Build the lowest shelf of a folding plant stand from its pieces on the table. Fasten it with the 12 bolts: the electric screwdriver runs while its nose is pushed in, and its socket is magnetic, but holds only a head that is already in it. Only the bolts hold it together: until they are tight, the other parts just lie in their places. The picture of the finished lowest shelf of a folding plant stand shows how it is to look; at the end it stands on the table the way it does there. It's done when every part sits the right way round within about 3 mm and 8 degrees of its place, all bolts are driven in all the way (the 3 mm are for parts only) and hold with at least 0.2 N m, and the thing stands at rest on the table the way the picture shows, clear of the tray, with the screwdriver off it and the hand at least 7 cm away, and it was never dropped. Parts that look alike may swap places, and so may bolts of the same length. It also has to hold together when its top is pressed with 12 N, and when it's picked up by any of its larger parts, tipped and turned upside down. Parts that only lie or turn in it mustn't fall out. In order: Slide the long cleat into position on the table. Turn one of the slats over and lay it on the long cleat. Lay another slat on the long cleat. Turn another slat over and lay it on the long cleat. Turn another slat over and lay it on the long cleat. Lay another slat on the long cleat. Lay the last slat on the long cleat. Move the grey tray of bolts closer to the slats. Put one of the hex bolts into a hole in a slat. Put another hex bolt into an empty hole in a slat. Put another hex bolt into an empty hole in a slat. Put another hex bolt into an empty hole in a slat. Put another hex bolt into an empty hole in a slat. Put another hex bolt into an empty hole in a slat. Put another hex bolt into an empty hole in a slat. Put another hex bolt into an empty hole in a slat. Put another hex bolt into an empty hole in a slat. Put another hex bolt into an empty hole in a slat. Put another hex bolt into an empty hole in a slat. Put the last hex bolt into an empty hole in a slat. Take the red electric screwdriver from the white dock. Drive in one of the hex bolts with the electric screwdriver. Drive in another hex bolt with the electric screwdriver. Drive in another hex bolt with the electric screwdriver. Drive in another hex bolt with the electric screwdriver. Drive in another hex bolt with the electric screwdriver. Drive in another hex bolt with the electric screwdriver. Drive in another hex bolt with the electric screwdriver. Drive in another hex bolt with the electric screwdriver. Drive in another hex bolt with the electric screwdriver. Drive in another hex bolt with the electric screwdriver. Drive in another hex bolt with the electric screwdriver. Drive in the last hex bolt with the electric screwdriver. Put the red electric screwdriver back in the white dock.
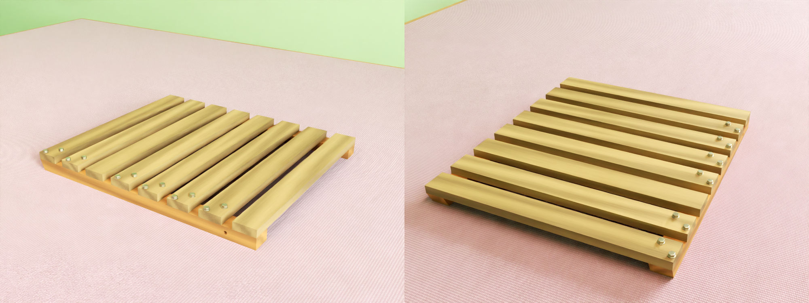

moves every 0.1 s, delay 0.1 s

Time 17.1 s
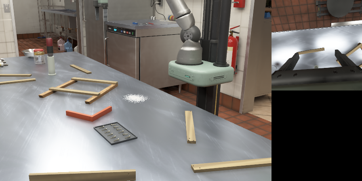C517 R449536725500600496547497412110e533469704

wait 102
R500501498500500500460
R500504490500502500460
R499509480500504500468
R498513468500506500500
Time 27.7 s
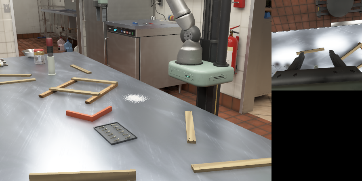C517 R449537723500600496546497411070e533469703

R497517460500507500500
R498520455500508500500
R498522453500509500500
R497521451500509500500
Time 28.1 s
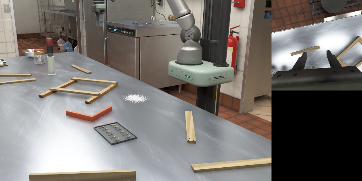C517 R448544706500600496536497407060e533468698

R496521451500509500500
R496522452500509500500
R496521453500509500500
R497520452499509500500
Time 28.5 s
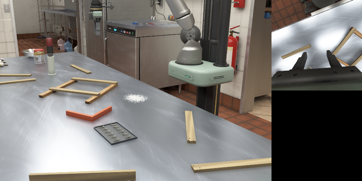C517 R446554684499600497522497403060e530469691

R497520451499509501500
R496520451500509501500
R496521450500509500500
R495521450500509500500
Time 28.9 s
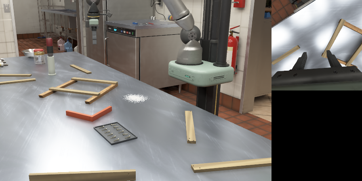C517 R444563662498600497508497400060e525472683

R496521450500509500500
R497522450499509500500
R498523450499509500500
R498523451500509500500
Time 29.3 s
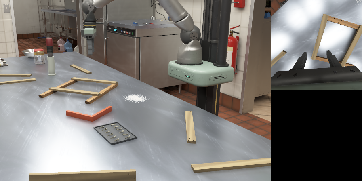C517 R442573639498600497494497400060e518478672

R498523452500509500500
R497522452500509501500
R497521451500509501500e488523474
R497522451499509500500
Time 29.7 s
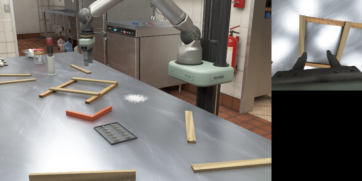C517 R440583618498600497480497402060e512487660

R497522454499509500500
R497520457500509500500
R498516461500507501500
R498512470500505501500
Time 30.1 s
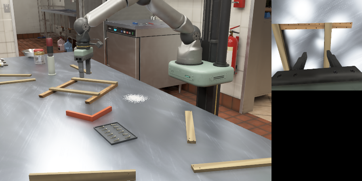C517 R438592597498600498466497406060e507500648

R498507480499504500500
R499503491499502500500
R500501498
hold
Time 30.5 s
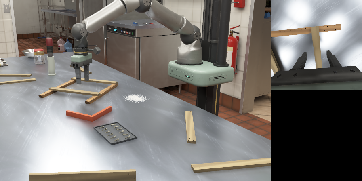C517 R438596587497600497460496408060e506507642

hold
hold
hold
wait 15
R500503500
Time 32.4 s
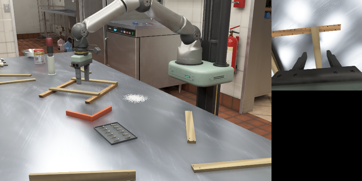C517 R438596587497600497461496408060e506506642

R499509500
R499516501
R499521501500499500500
R499521501
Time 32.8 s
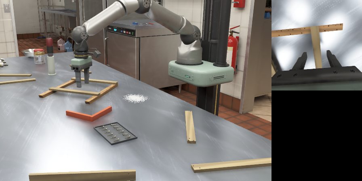C517 R437601587497600497461496408060e505508641

R499517500
R499513499
R500511499
R500509500
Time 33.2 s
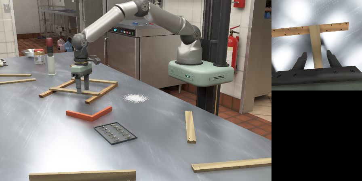C517 R437608587497600497462496408060e503512640

R500505500
hold
hold
R500500500500500500460
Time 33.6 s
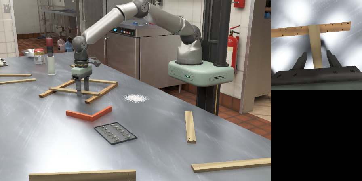C517 R437610587497600497462496408060e503513640

R500500500500500500460
R500500500500500500460
R500500500500500500490
R500500500500500500490
R500500500500500500490
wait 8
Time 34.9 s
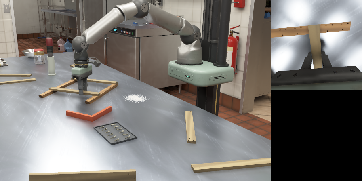C517 R437610587497600497462496408027e503513640

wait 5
R502498502501502500500
R505496504501506500500
R509495508500510500500
R513497511500514500500
R514499513501516500500
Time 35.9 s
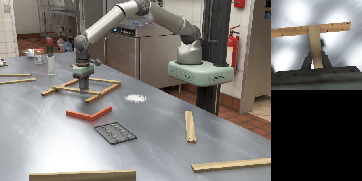C517 R439609589497600497454496412027e505510640

R515500514501516500500
R515499515501516500500
R515499516501517499500
R515499516501517499500
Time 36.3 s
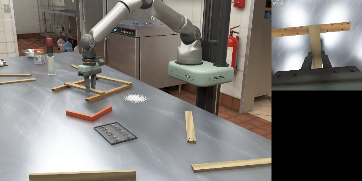C517 R444609595496600498433496426027e509502642

R515499517501516500500
R513498516500515500500
R511499514500512500500
R507501509501508499500
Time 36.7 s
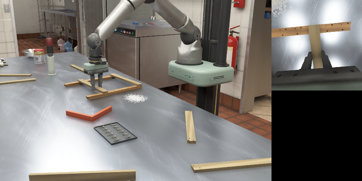C517 R449609603496600499416496446027e514495643

R504503504501504499500
R502503502
hold
hold
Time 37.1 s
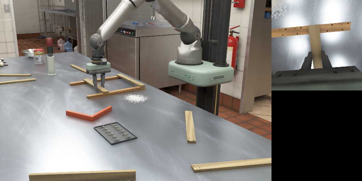C517 R451610606496600500412496453027e515494644

hold
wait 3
R500500500500501500500
R500500500500501500533
hold
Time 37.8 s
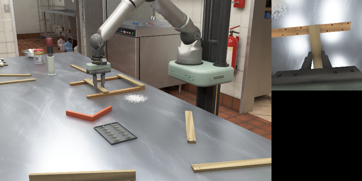C517 R451610606496600499412496453027e515494644

hold
hold
hold
R500495500
R501487500
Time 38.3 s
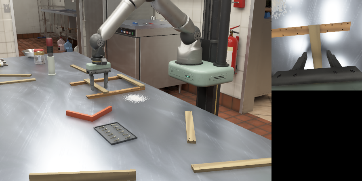C517 R451610606496600500412496453060e515494643

R501479500
R500475499
R499476499
R500481500
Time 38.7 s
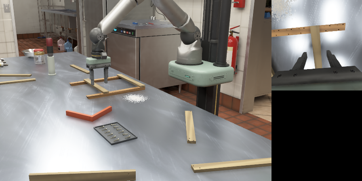C517 R451601605496600500412496453060e518490645

R500489500
R500496500
hold
hold
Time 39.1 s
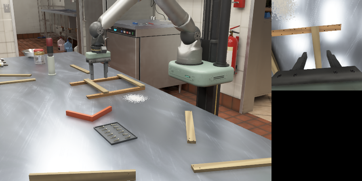C517 R452596605496600500412496453060e520487646

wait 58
R500498500
R500491501
R499486506501500501488
R494491521503499502500
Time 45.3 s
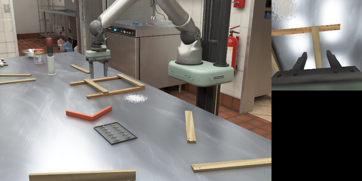C517 R451593606496600500412496453060e520487646

R489500536505499502500e497495512
R485504544506499503500
R484505547506499504500
R485506549506499504500
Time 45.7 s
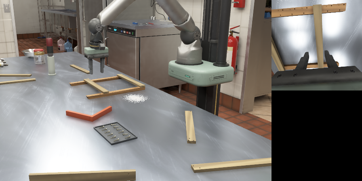C517 R446593622491599507413496452048e520484651

R484506551507499504500
R485506550507498504500
R485507550507498504500
R485505550507499504500
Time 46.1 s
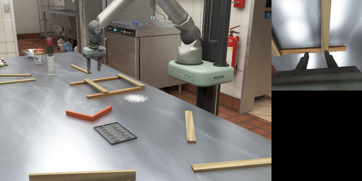C517 R439596644485597517414496449048e518483655

R485505549506499504500
R484504549506499504500
R484504549507499504500
R485504548507499504500
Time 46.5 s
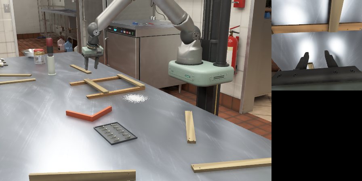C517 R432599666479594526415496447048e515485659

R485504549506499504500
R485504550506499505500
R486504548506498505500e490507511
R487504544506499504500
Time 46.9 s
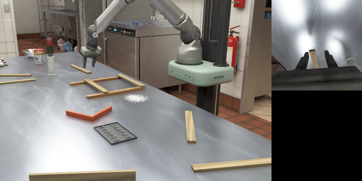C517 R426601688472590534416495445048e511487662

R488505538505499503500
R490504527504499503500
R494503518503500502500
R497501508
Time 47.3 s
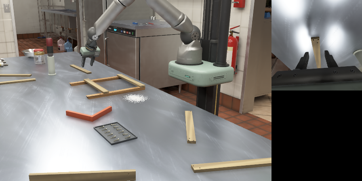C517 R421603703468586540417495444048e507491666

hold
hold
hold
R500500500
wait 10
R500503500
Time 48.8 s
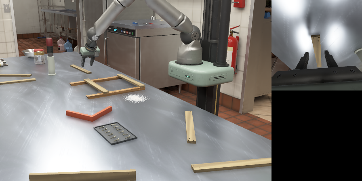C517 R420603704468586540417495444048e506492666

R500510500
R499516501
R499517501
R500515500
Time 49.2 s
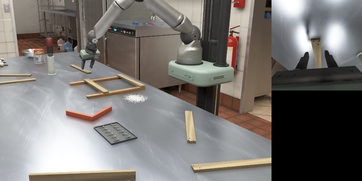C517 R420608705468586540417495444048e504494666

R500512500
R500508500
hold
R500501500500499500500
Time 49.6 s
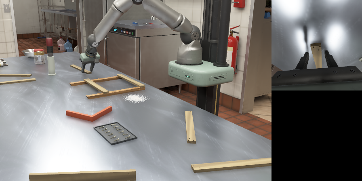C517 R420612704468586540417495444048e502497665

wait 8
R500500500500500500460
R500500500500500500460
R500500500500500500460
hold
hold
hold
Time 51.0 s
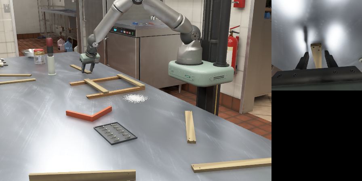C517 R420612705468586540418495443048e502497665

R501500500500500500490
R501500500500500500490
R500500500500500500490
hold
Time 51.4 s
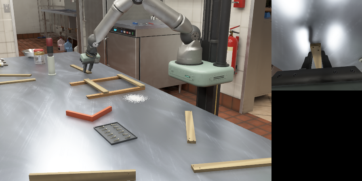C517 R420612704468586540418495443026e502497665

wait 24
R500499500
R500491500
R501482499499499500500
R502474497497494497500
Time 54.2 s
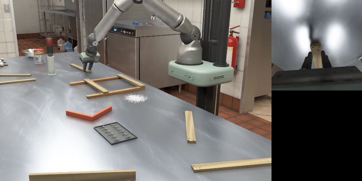C517 R420610704467586540418495443026e502496665

R502471496495489494500
R503471495493487493500
R504473493493486493500
R504474493493485493500
